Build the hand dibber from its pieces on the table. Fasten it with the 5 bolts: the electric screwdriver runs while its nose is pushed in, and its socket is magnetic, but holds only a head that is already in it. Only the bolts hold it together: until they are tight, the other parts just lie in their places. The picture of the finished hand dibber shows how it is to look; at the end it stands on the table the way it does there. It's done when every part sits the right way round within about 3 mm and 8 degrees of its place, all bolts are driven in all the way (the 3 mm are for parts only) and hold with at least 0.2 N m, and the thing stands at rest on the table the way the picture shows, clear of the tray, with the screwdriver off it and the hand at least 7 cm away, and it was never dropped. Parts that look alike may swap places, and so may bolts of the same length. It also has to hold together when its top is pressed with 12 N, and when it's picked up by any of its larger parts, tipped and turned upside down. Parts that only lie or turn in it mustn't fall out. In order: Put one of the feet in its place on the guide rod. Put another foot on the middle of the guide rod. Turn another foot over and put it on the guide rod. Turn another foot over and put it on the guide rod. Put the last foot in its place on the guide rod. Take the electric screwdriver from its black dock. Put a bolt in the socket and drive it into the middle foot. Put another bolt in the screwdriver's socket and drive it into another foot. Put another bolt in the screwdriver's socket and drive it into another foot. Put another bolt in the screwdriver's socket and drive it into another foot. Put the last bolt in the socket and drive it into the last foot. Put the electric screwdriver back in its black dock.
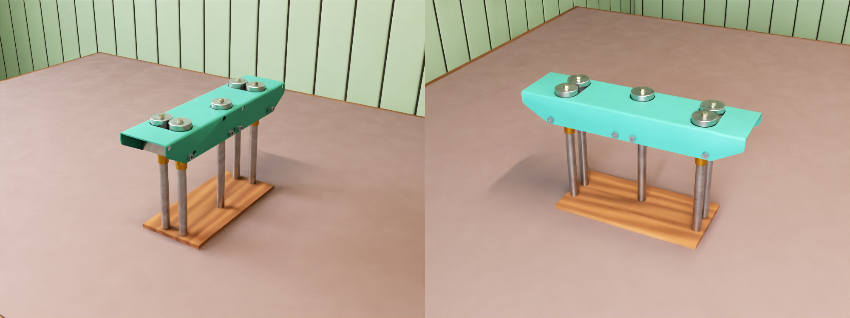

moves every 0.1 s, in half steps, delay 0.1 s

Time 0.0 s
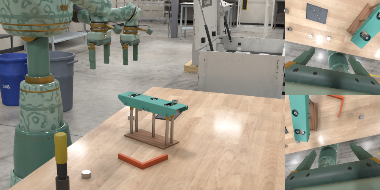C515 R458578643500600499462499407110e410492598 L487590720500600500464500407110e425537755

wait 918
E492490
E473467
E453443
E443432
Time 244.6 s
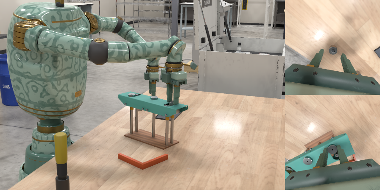C515 R528616647501600500551499414030e459562629 L517650802500600500515500401056e468559841

L502528499
L502526499
L502516499
L500508500
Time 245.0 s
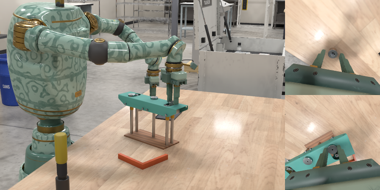C515 R528616647501600500551499414030e459562629 L517656802500600500515500401046e470563839

hold
hold
L500500500500500500460
L500500500500500500460
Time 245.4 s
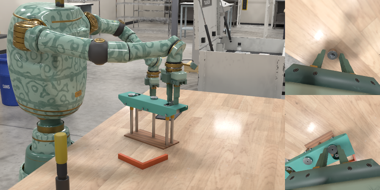C515 R528616647501600500551499414030e459562629 L517657802500600500515500401046e470563839

L500498500500500500460
L500498500502500499490
L500498500500500500490
L499500498500500500490
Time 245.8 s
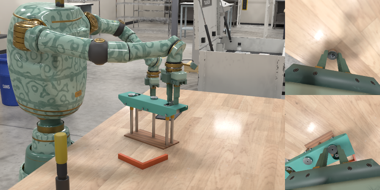C515 R528616647501600500551499414030e459562629 L517657802500600501515501401030e470563839

hold
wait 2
L498498501
hold
hold
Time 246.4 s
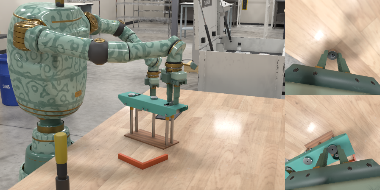C515 R528616647501600500551499414030e459562629 L517657802500600501515501401030e470563839

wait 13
R498504501500500500514 L500498500
R498504501500500500508 L500496500
R500500500 L501486497
R499496498 L500470494498500501500
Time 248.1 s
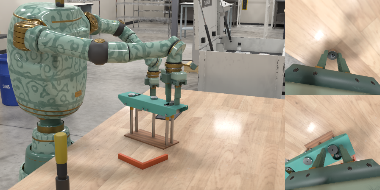C515 R528616647501600500551499414043e459562628 L517657802500600501515501401030e470563839

R498486501504502499508 L499456481494502502500
R494474502507506497500 L498450462487504505500
R489464511521512494500 L494450442480506508500
R482458520539522489500 L493452421473508508500
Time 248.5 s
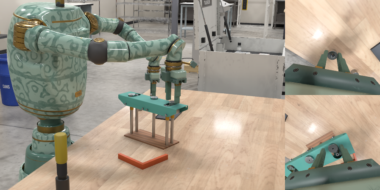C515 R528613648502600502550501413046e458561627 L517649797498600496513496401030e469560840

R473454525555532487500 L491452407469512510500
R468452528566538487500 L492450404468512511500
R465450531574538490500 L493450406468510511500
R461450532578536495500 L495450405467510509500
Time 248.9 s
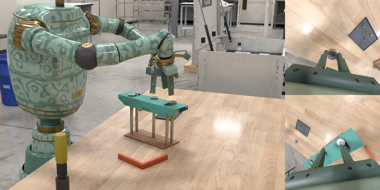C515 R523604653515592536531530410046e448565611 L516639779490596475507476403030e472562839

R460450531579532499500 L495452405466510507500e525514482
R462448528581528503500 L495452405466510507500
R463446525582524506500 L493448406466510507500
R462446524584518510500 L492446409466508507500
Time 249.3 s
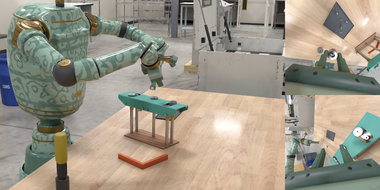C515 R515593660530559575512575435046e432578599 L515628758482587454502453412030e477565835

R466448524579512510500 L492444409464508508500
R473454525570508509500 L494446408464508506500
R485464527552504507500 L496448407465508505500
R495478530532502505500 L496446407465508505500
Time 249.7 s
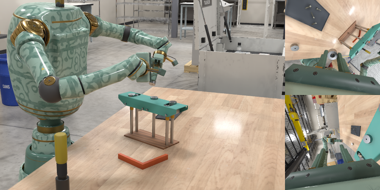C515 R508582665537514592501599485046e420592599 L513616738474571435499432426030e482570829

R501490525515500500500 L495446410465506503500
R504496516 L494448408465504503500
R503500507 L495448410465504503500
L496448407465504503500
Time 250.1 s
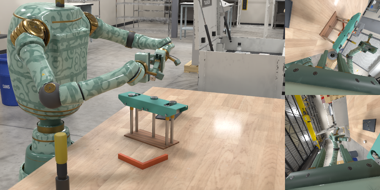C515 R508579670537501593499600500046e420596603 L512605718468551420498416446030e488578820

L493446406464504501500
L492446409464502501500
L493444406463502504500
L496442407465502503500
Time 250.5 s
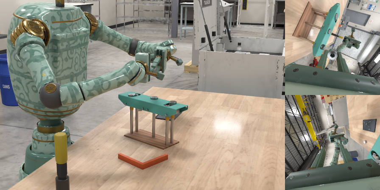C515 R508579670537500593499600500046e420596603 L511593698464528411498405470030e493587807

L498448419468500502500
L497456432472498500500
R498498501 L497468454479498502500
L498482477489500500500
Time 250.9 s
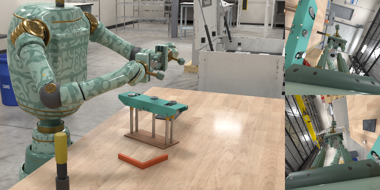C515 R508579670537500593499600500046e420596603 L511582680463506407500400494030e495595791

L499494492496500500500
L499498498
hold
hold
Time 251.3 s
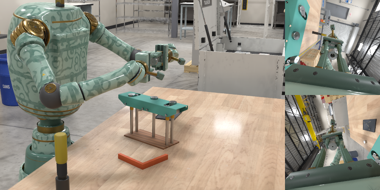C515 R508579670537500593499600500046e420596603 L510580676463500407500400499030e495596787

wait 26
R500498504
R502498510
R504498516e507494502
R504500520
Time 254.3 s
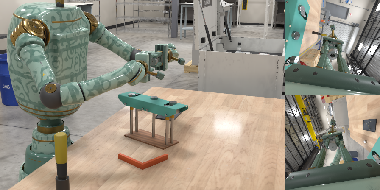C515 R508579671537500593499600500046e421597603 L510580676463501407500400499030e495596788

R504500520
R504500516
R503500507
R500500504
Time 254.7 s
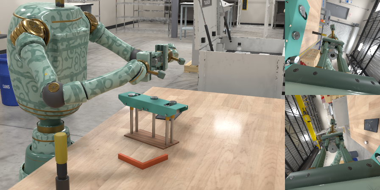C515 R509579675537500593499600500046e422596604 L510580676463501407500400499030e495596788

R499500503
R498500501500500500460
R500500500500500500460
R500498500500500500470
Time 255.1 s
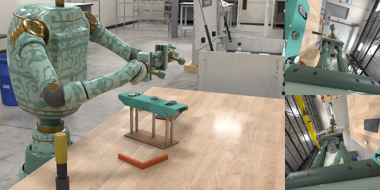C515 R510580675537500593499600500030e423596605 L510580676463501407500400499030e495596787

hold
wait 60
L498500501500500500516
hold
hold
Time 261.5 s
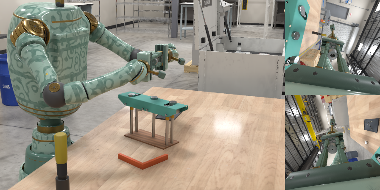C515 R510580675537500593499600500030e423596605 L511580676463501407500400499031e495596788

hold
hold
R497500497 L499498503
R496502491498500501500 L502500510
R494504479491500499500 L505502524502500499500
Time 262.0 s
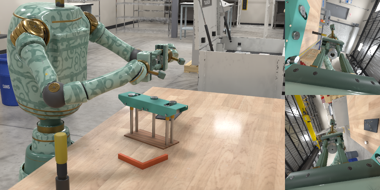C515 R510580675537501593499600500030e423596605 L510580677463501407500400499046e495596788

R496508469480500497500 L507510540507500495510
R505518464461498494500 L502524555513500490500
R514530460441494491500 L495542569524502484500e496468566
R521538460427488490500 L488558578533502481500
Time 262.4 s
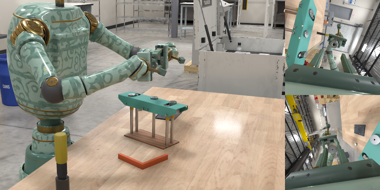C515 R510583668536520591502597478030e422591601 L511584686464510407495400491056e494594795

R523540459421484490500 L482568580541502478500
R524540456417478492500 L479572583544504474500
R521540455419474495500 L481570583544504474500
R522538453422470498500 L484572586544504476500
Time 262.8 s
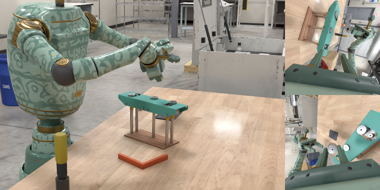C515 R515593659528566570516569429030e432575599 L508599704467542416478410463056e491585811

R522534453423466502500 L485574588544506476500
R521532451424462508500 L486572589544506476500
R520532453430464513500 L485568588544506476500
R517532457439466513500 L484568590546508475500
